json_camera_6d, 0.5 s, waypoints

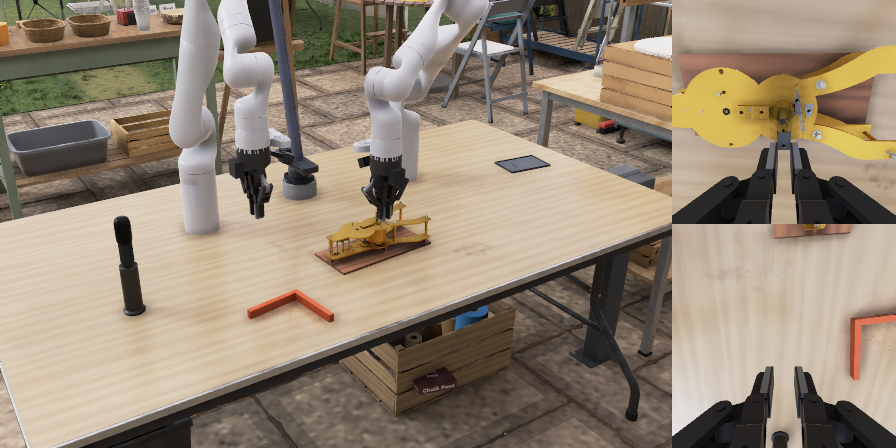R -180 -41 1682, 1 90 44, 53 37 -77, 19. L 118 -35 1800, 1 90 44, 82 -26 51, 11. Camera 876, -1 -90 -44
{"right": {"position": [-0.180, -0.041, 1.682], "rotation": [0.850, -0.236, 0.471, 0.527, 0.368, -0.766], "gripper": 0.019}, "left": {"position": [0.118, -0.035, 1.800], "rotation": [-0.573, -0.356, 0.738, 0.820, -0.259, 0.511], "gripper": 0.011}}

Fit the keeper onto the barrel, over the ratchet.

{"right": {"position": [-0.180, -0.041, 1.682], "rotation": [0.850, -0.236, 0.471, 0.527, 0.368, -0.766], "gripper": 0.019}, "left": {"position": [0.117, -0.029, 1.803], "rotation": [-0.573, -0.353, 0.739, 0.820, -0.259, 0.511], "gripper": 0.000}}
